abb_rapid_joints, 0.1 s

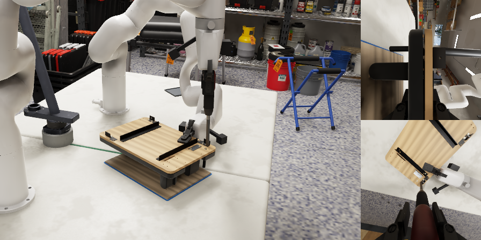R joints 11 10 26 97 -6 73 -157, 504 -36 289, 5 0 -100, -25 97 -2, 42. L joints 8 40 7 122 94 83 -72, 447 -19 83, -14 -99 -2, -1 -2 100, 24. Camera 670 -1010 610, -22 89 -40, 96 26 5
T_ROB_R: MoveAbsJ [10.8,9.7,25.7,96.6,-6.4,72.6,-156.8], vmax, fine, tool0;
T_ROB_R: g_MoveTo 41.8;
T_ROB_L: MoveAbsJ [8.2,40.1,6.7,121.6,93.6,83.2,-72.4], vmax, fine, tool0;
T_ROB_L: g_MoveTo 24.0;

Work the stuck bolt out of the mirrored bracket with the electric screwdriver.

T_ROB_R: MoveAbsJ [12.3,10.2,23.9,96.4,-6.0,72.1,-133.7], vmax, fine, tool0;
T_ROB_R: g_MoveTo 41.5;
T_ROB_L: MoveAbsJ [9.2,39.3,6.7,122.4,94.1,80.9,-72.2], vmax, fine, tool0;
T_ROB_L: g_MoveTo 0.3;
